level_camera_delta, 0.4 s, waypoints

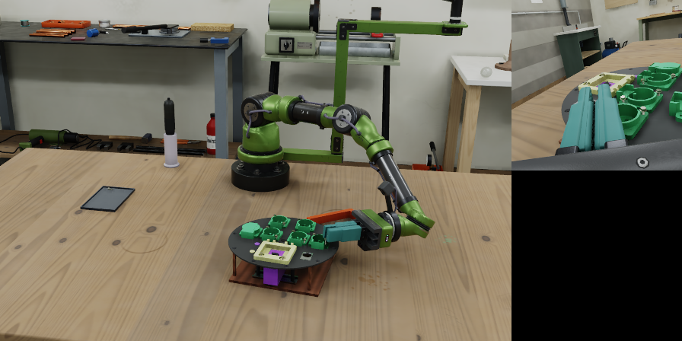R 161 609 1214, -93 -6 -36, -36 -3 93, 6. Camera 1466, 0 36 93, 100 -1 0

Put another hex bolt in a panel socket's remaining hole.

R501502500499500500508
